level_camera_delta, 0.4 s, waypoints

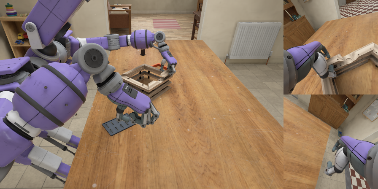R -12 365 393, 0 100 0, 99 0 -15, 26, tips 16 18 106, 16 75 107, 6 44 74, -10 40 66. L 153 523 999, -14 98 -13, -75 -2 66, 16, tips 17 -25 106, 18 -68 108, 6 -45 63, -10 -43 56. Base. Camera 638, 0 56 83, 100 -1 0

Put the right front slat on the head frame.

R500500500500500500499t499500500i500500500m500500500r500500500 L501504501500500500485t499493498i501508497m500500501r500500500 B500500500
